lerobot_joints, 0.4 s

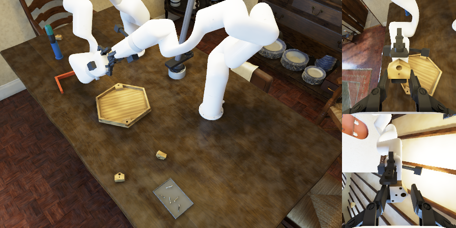R joints 13 33 2 125 102 134 91, 392 -9 327, -30 64 71, -19 -77 61, 50. L joints 49 -34 -10 147 30 28 -78, 385 30 340, 30 -65 -70, -93 -5 -35, 39. Camera 828 887 1084, -42 -48 -77, -75 66 0
{"right_j1.pos": 13.3, "right_j2.pos": 32.6, "right_j3.pos": 2.0, "right_j4.pos": 125.3, "right_j5.pos": 101.8, "right_j6.pos": 133.6, "right_j7.pos": 91.1, "right_grip.pos": 56, "left_j1.pos": 48.7, "left_j2.pos": -34.3, "left_j3.pos": -9.9, "left_j4.pos": 147.1, "left_j5.pos": 30.2, "left_j6.pos": 28.1, "left_j7.pos": -78.4, "left_grip.pos": 44}

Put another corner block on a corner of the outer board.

{"right_j1.pos": 12.5, "right_j2.pos": 34.5, "right_j3.pos": 1.2, "right_j4.pos": 124.2, "right_j5.pos": 100.0, "right_j6.pos": 134.6, "right_j7.pos": 90.2, "right_grip.pos": 56, "left_j1.pos": 47.7, "left_j2.pos": -35.9, "left_j3.pos": -9.8, "left_j4.pos": 147.2, "left_j5.pos": 29.3, "left_j6.pos": 29.8, "left_j7.pos": -77.8, "left_grip.pos": 32}
